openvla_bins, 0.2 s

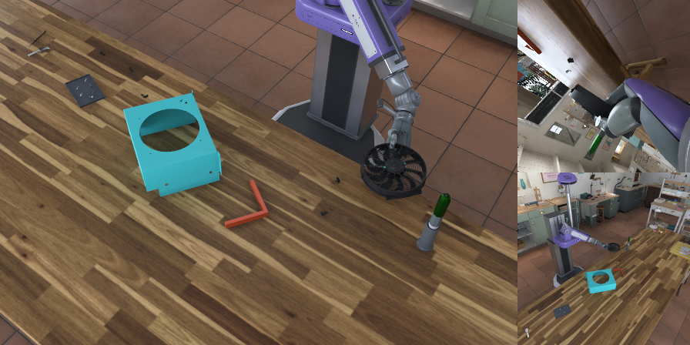R 409 -72 1687, -27 34 -90, -15 91 39, 1, tips 16 38 121, 21 60 122, 5 49 120, -13 64 119, -27 59 108. Base. Camera 1344, 0 -63 -77

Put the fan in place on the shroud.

128 127 127 128 128 128 0 128 128 128 128 129 128 128 128 128 128 128 128 128 129 128 128 128 128
